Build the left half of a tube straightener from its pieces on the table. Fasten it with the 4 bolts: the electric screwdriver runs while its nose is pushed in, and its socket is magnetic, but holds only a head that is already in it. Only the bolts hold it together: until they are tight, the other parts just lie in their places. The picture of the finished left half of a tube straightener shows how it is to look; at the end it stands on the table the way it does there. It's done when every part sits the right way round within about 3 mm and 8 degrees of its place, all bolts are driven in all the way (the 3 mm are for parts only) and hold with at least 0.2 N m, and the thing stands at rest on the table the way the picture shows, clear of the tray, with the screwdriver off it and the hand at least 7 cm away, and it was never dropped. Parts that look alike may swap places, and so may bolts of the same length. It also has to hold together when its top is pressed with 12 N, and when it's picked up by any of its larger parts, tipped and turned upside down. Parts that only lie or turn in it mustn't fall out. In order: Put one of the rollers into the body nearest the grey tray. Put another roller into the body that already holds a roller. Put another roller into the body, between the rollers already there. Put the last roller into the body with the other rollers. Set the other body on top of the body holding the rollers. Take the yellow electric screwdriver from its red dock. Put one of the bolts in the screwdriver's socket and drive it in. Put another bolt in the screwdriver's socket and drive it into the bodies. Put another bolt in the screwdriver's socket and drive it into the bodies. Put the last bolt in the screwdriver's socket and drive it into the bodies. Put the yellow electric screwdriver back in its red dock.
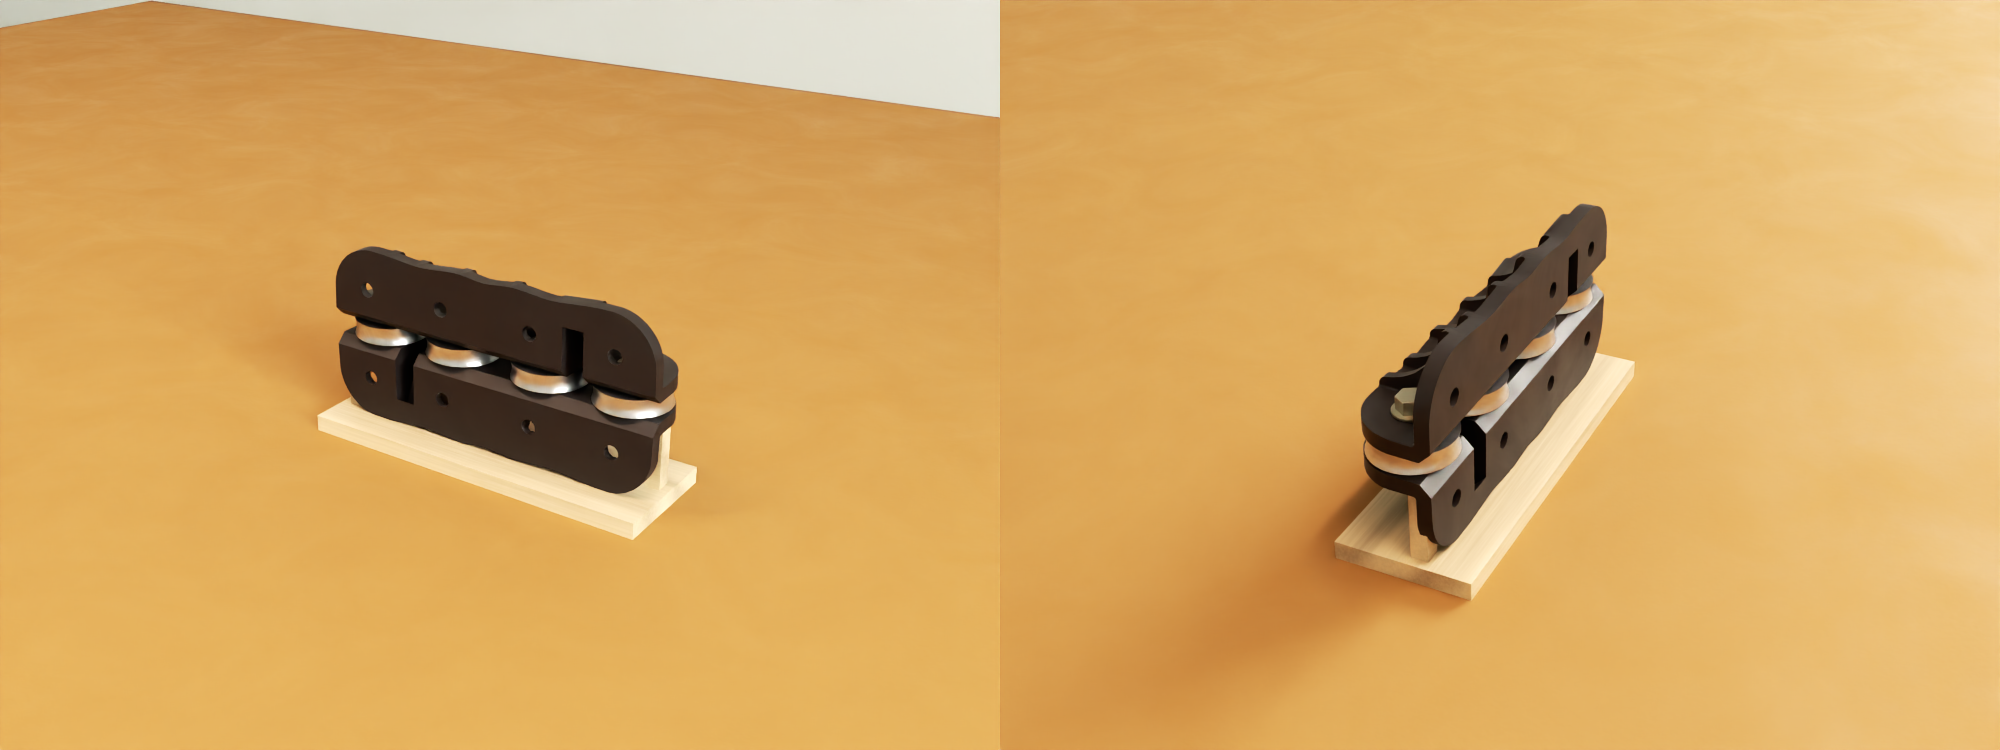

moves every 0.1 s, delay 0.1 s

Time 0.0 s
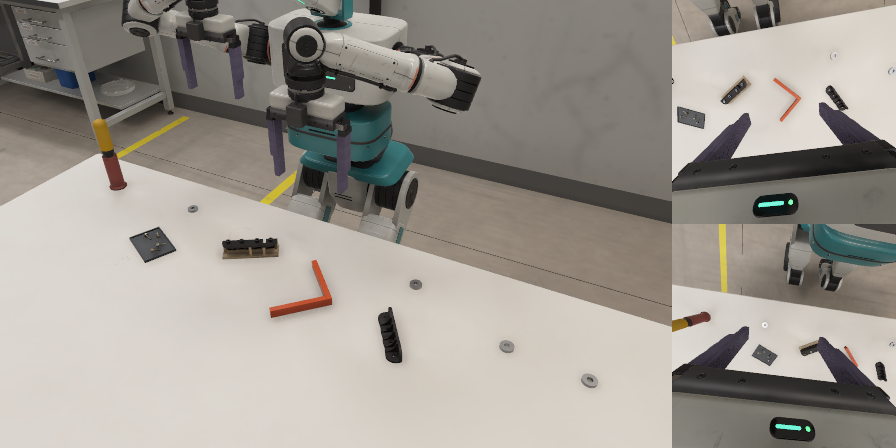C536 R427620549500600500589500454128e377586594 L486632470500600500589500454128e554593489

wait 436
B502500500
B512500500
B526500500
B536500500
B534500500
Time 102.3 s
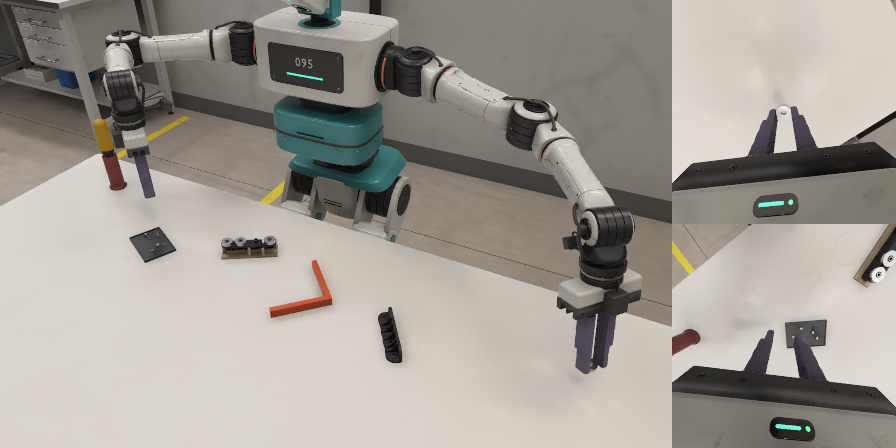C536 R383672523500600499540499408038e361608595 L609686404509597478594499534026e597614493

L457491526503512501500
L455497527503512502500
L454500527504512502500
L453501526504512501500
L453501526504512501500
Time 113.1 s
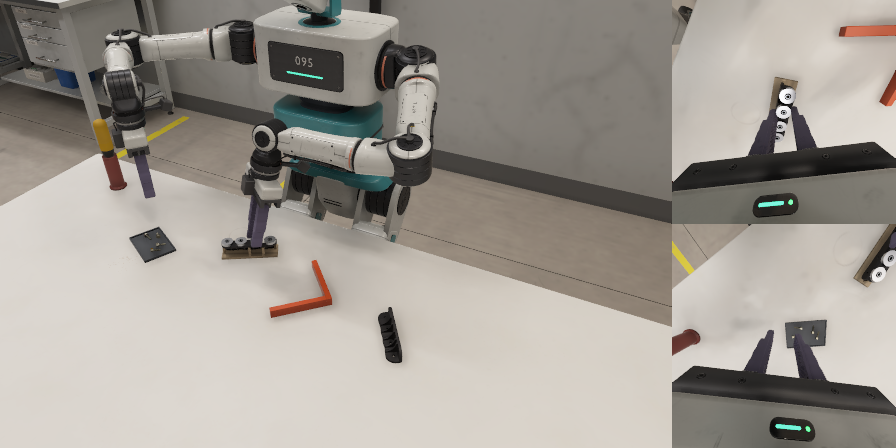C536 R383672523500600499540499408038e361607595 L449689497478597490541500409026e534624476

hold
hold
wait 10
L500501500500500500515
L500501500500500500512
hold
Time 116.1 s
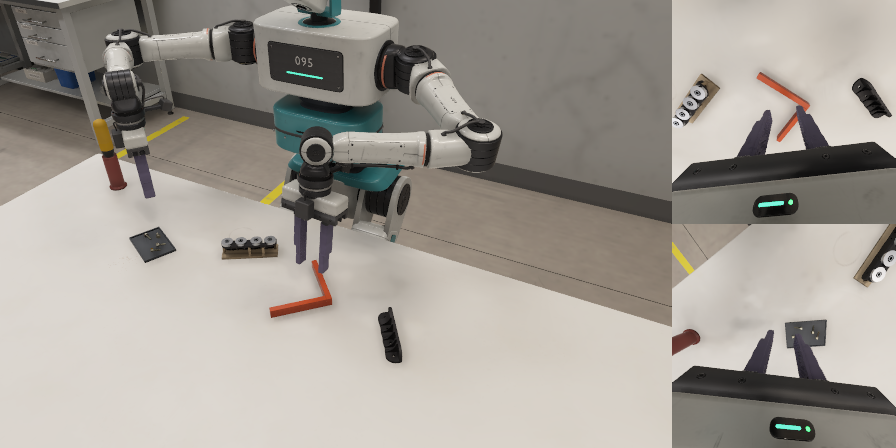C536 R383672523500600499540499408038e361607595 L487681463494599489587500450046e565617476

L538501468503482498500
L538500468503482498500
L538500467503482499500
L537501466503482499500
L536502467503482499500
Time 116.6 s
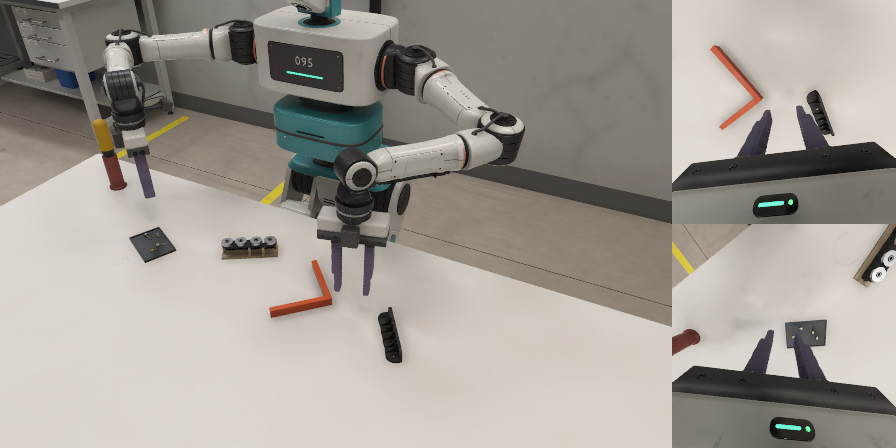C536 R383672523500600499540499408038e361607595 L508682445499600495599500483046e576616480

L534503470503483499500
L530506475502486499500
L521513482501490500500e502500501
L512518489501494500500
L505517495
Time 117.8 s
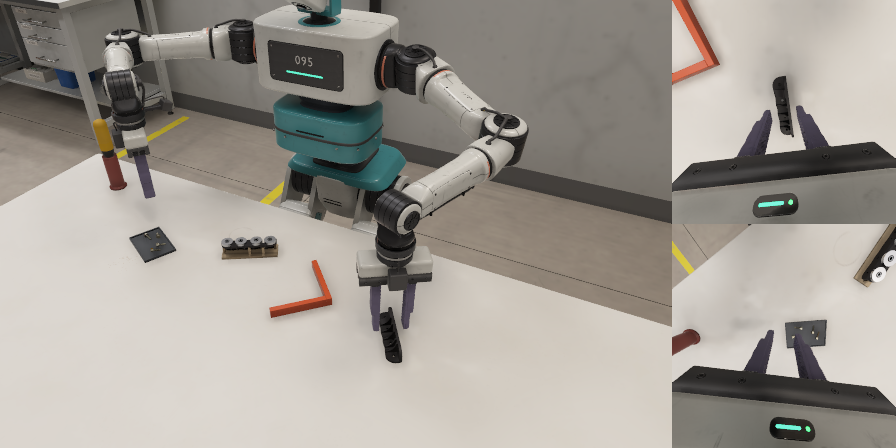C536 R383672523500600499540499408038e361607595 L524690431501600500599499510046e579617482

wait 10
L500505500
L499511500
L499515500
L499516500
L499513500
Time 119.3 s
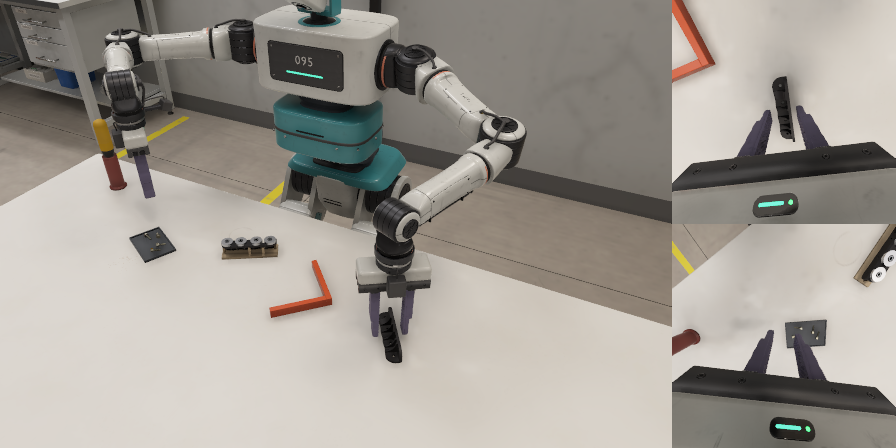C536 R383672523500600499540499408038e361607595 L524695431501600501599499510046e578619482

L499509500
L499505500
hold
hold
L500501500500500500470
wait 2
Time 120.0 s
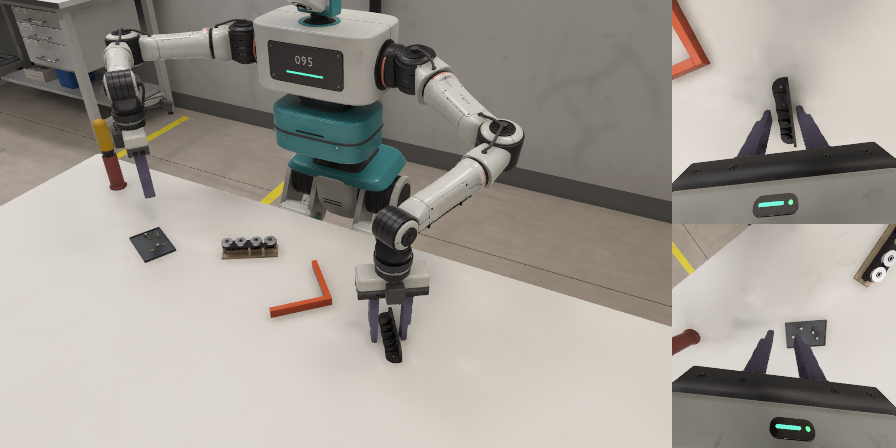C536 R383672523500600499540499408038e361607595 L523699431500600500599500510046e578620482

hold
hold
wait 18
L500500501
L500492501
L499482501
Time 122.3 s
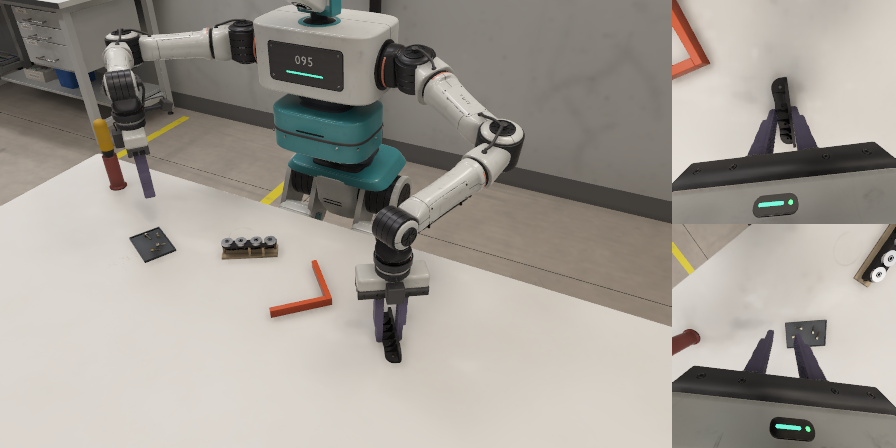C536 R383672523500600499540499408038e361607595 L523699431500600500599500510027e578620482

L495470503500497500500
L491464508500494500500
L481467516500489500500
L471475524500484500500
L466486529501481500500
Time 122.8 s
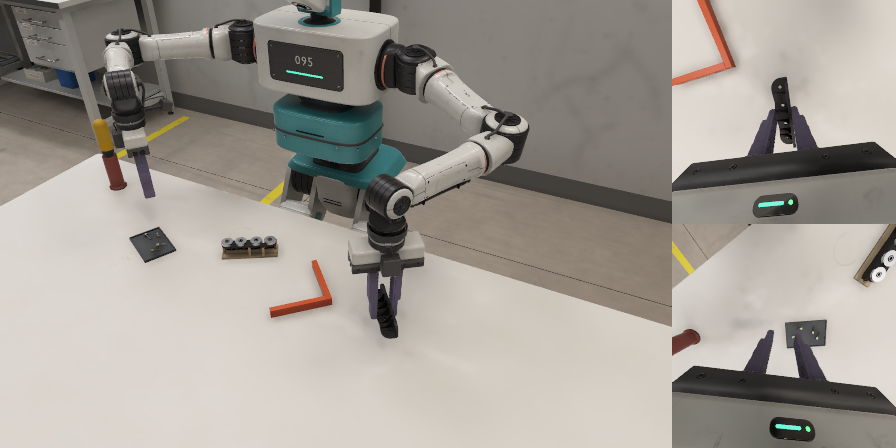C536 R383672523500600499540499408038e361607595 L519684435500600500598500520027e578616481

L464494532501480500500
L464500533500479500500
L464503532500479500500
L463503532501479501500
L461502533501479501500e475502493
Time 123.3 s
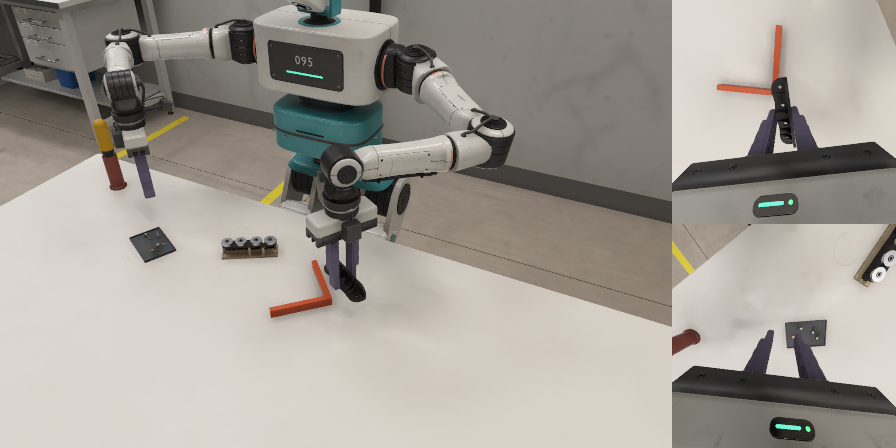C536 R383672523500600499540499408038e361607595 L499680452501600500584499555027e570617478

L461502533500478501500
L461502532500478500500
L462502531500479500500
L463500530500479501500
L464499531500479501500
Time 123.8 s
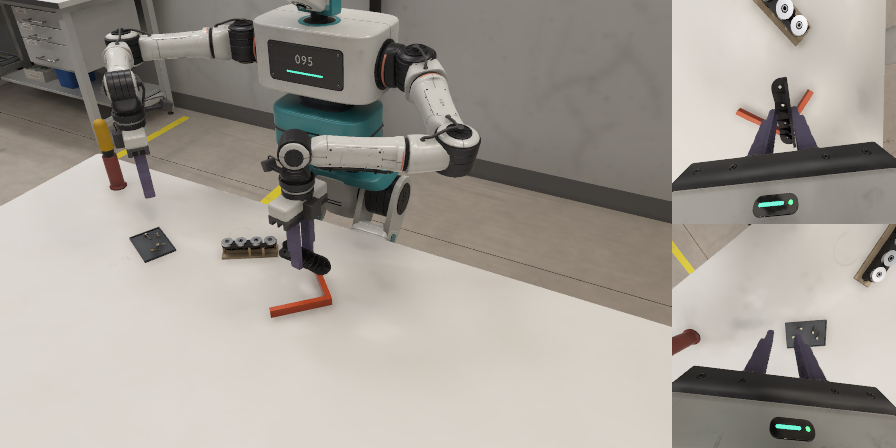C536 R383672523500600499540500408038e361607595 L478681469501600500555500584027e553619475

L464499531500478501500
L464500531500478500500
L464500531500479500500
L466501530500481501500
L469503528500482501500
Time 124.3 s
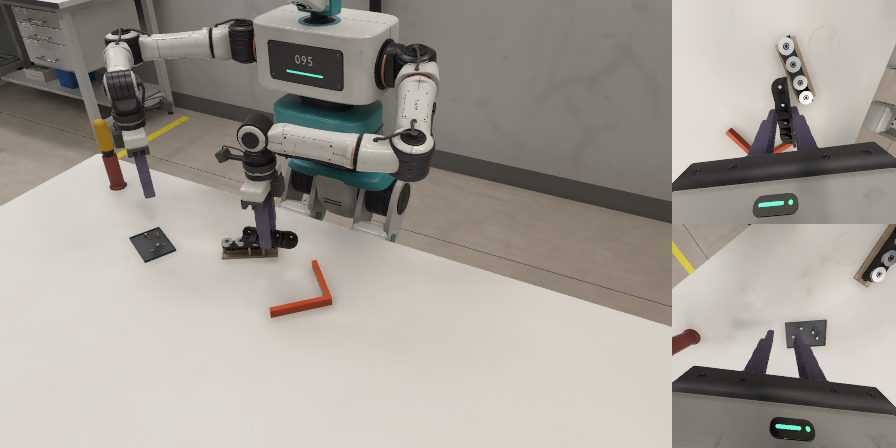C536 R383672523500600499540500408038e361607595 L458681487500600500517500599027e532621476

L475507522500485501500
L482510515500490500500
L491511507500495500500
L497510502500498501500
L499507500
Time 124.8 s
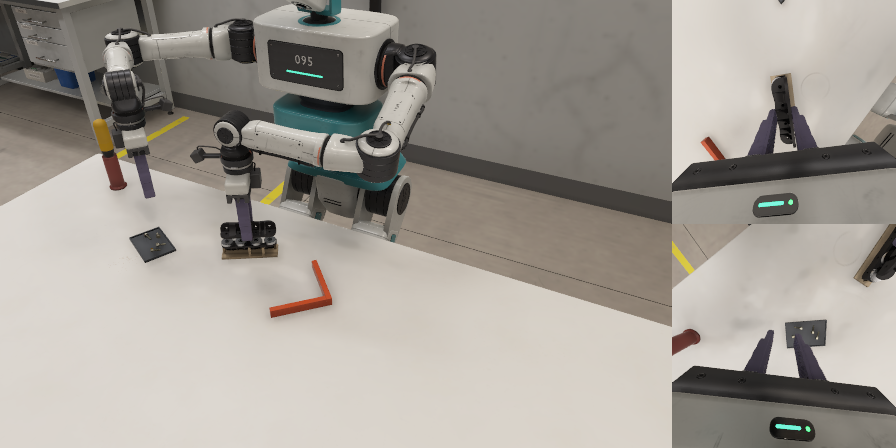C536 R383672523500600499540499408038e361607595 L446685497501600500493500600027e519624480

hold
hold
hold
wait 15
L500501500
L501502500
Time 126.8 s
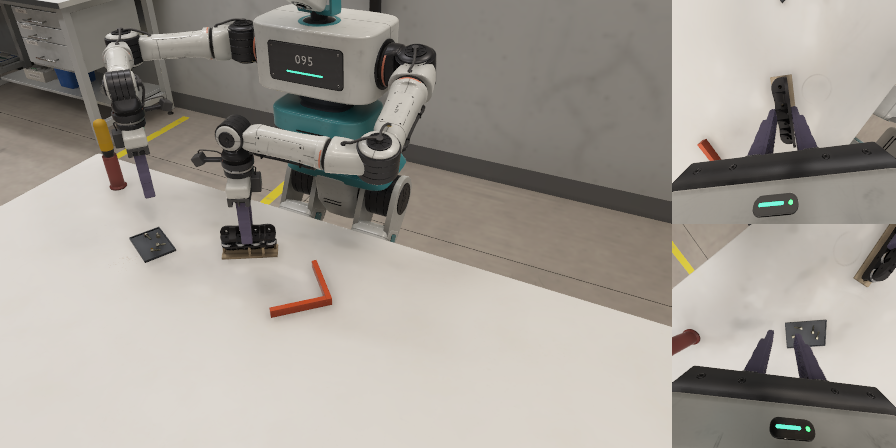C536 R383672523500600499540499408038e361607595 L446687497499600500493500600027e519625480

L501503499499500500500
L500503499
hold
L500501500
L500501500
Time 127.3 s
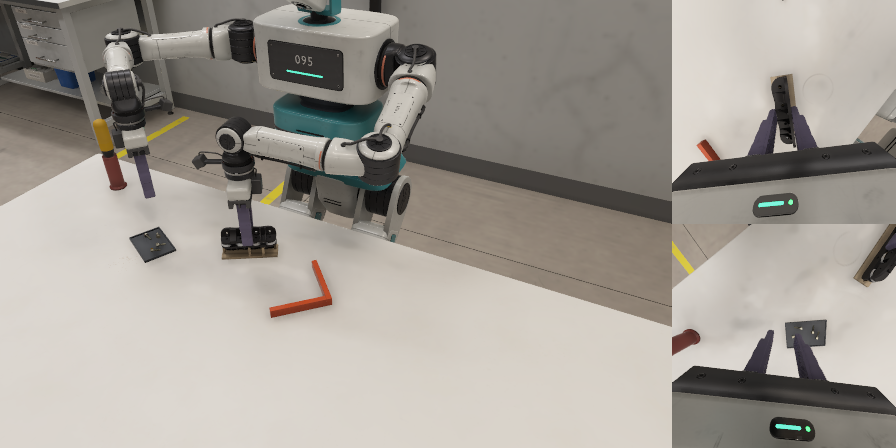C536 R383672523500600499540499408038e361607595 L446688497500600499493501600027e520626480

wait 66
L500501500500500500515
hold
hold
hold
hold
hold
R499498500 L500497499
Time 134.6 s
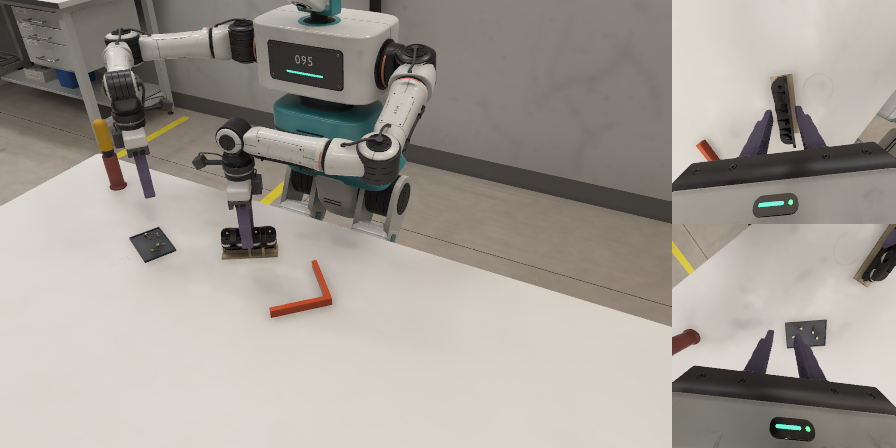C536 R383672523500600499540499408038e361607595 L446689497500600499493501600042e519626480

R499490500 L500489500
R499480500 L499479500
R499468500 L498467497
R500460499 L495458492
R500458499 L493456486
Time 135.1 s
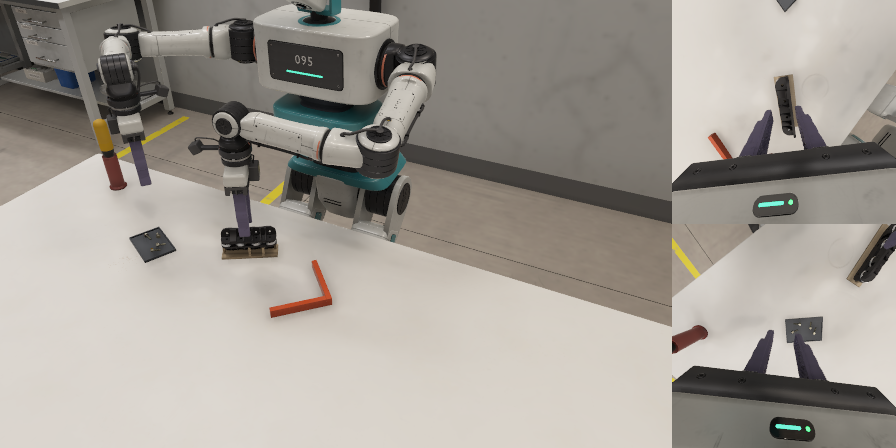C536 R383661523500600499540499408038e361604595 L445677495500600499493501600042e519621479

R499461499 L491457483e493464499
R499467500 L489458482e492460501
R501474500 L488459481e491461504
R501483500e502492497 L489461482
R500492500 L491466482e492476507
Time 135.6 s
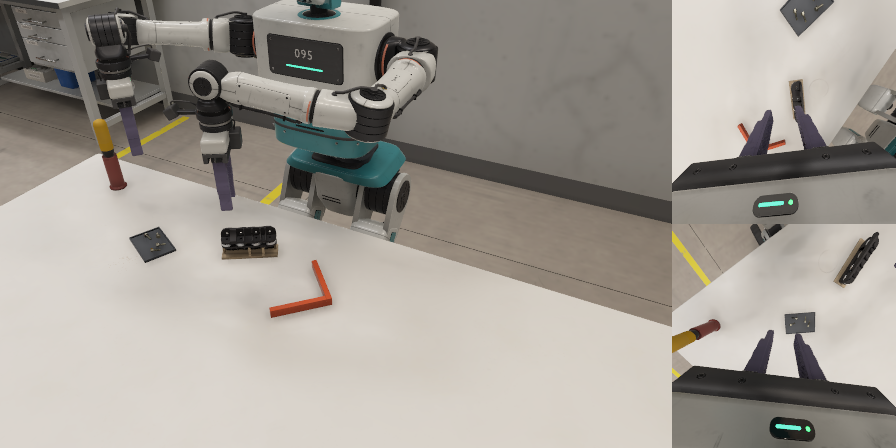C536 R383642522500600499540499408038e362595593 L440653486500600499493501600042e514602479

R499495500e502500499 L493471485e495475507
L495474488e496475507
L497483492
L497491494
L498496497
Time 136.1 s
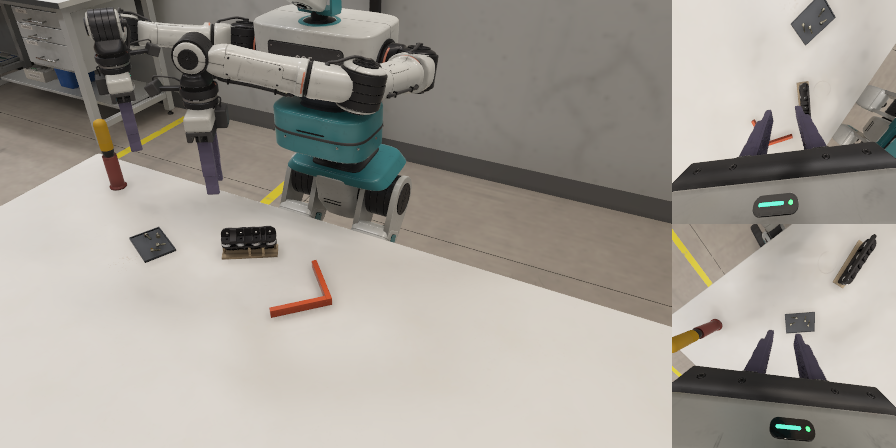C536 R383640522500600499540499408038e363595592 L437640479500600500493500600042e510591483

hold
L500500500
hold
hold
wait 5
R499500501 L499500500 B500500496
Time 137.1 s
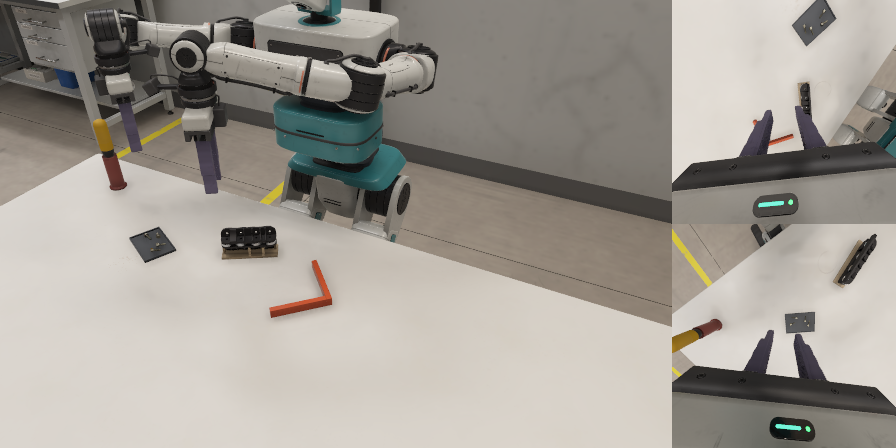C536 R382640522500600499540499408038e363595592 L437640479500600499493501600042e510590483

R498500503500501500500 L496500502500501500500 B500500490
R495500508500502500500 L492500505500503500500 B500500482
R494500512500503500500 L489500507500503500500 B500500475
R493500513500503500500 L488500507500503500500 B500500468
R494500513500503500500 L489500508500503500500 B500500461
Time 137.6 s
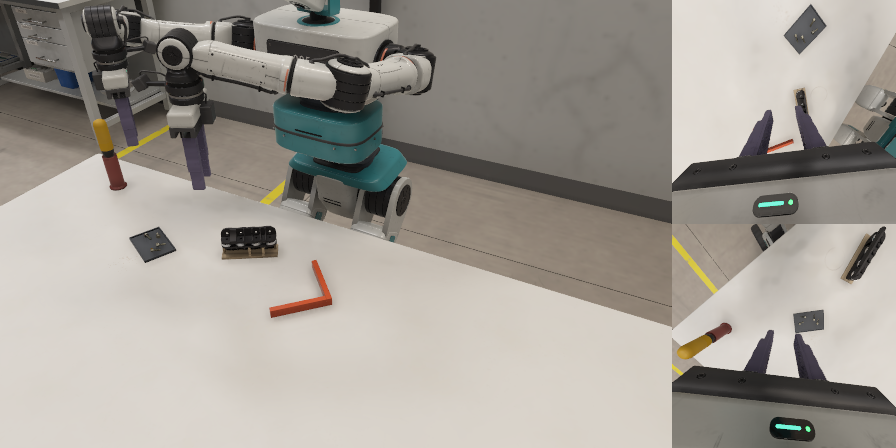C536 R378640532499600499532500405038e363595602 L428640484500600500501500600042e502590485

R494500513500503500500 L490500508500503500500 B500500455
R495500513500503500500 L490499509500503500500 B500500449
R496500513500503499500 L490499508500503500500 B500500443
R497500512500503499500 L491500508500503501500 B500500438
R498500511500502500500 L492500508 B500500433
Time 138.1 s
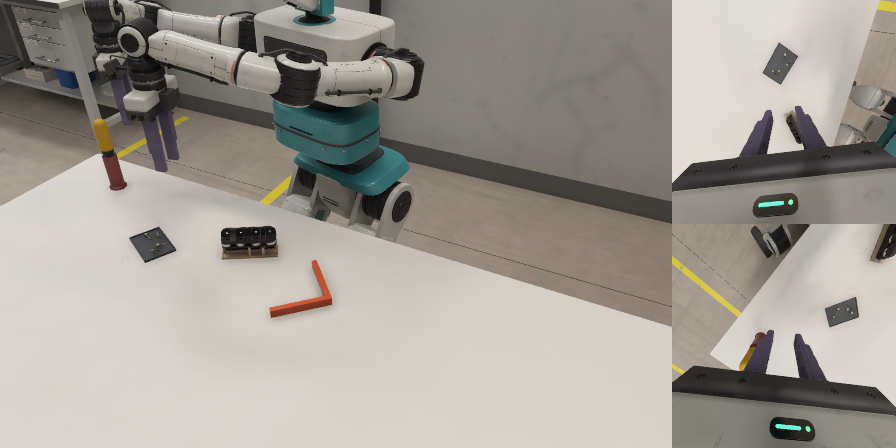C536 R367640562500600499509499400038e368597634 L405639503500600500525500597042e477589491

R499500510501502500500 L494500508499502500500 B500500429
R499500510501502500500 L495500508499502500500 B500500426
R500500508500502500500 L496500506500502501500 B500500423
R501500506 L497500505 B500500421
R501500505500501500500 L498500505500501500500 B500500419
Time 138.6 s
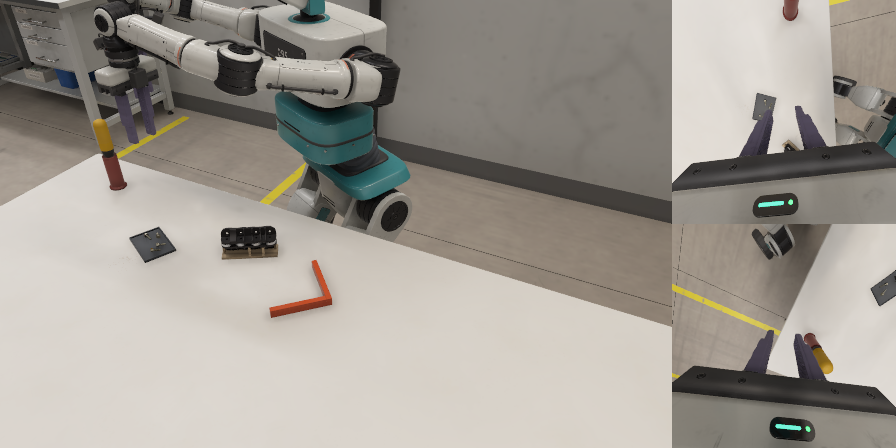C536 R365641604500600500477499403038e387598672 L382640537499600500554501584042e449589505

R500500505 L499500504500501500500 B500500418
R501500504 L500500503500501500500 B500500418
L500500502 B500500418
L500500500 B500500419
R499500499 B500500421
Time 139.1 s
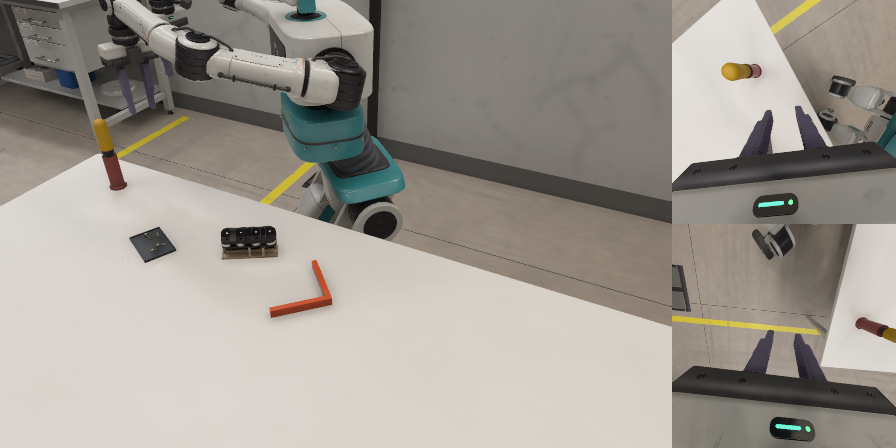C536 R377641647499600500447499415038e420598704 L371640577500600500579500562042e425589527

R498500497 L500500497 B500500424
R498500496 L500500496500499500500 B500500426
R497500496500499500500 L499500495 B500500430
R496500495500498500500 L499500494500498500500 B500500434
R495500494500498500500 L499500492 B500500439
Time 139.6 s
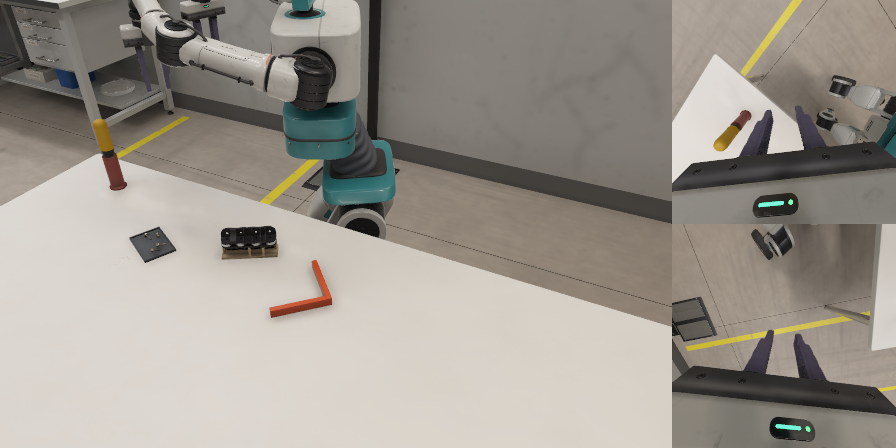C536 R397641678499600500425499434038e454598721 L373640613500600500593500537042e409589549

R494499493501498500500 L498500491501498500500 B500500444
R493499493501498500500 L498500491501498500500 B500500450
R492500493500498500500 L497500490500498500500 B500500456
R491501492500497500500 L496500489500497500500 B500500462
R490500492500497500500e490495496 L496500488500497500500 B500500469
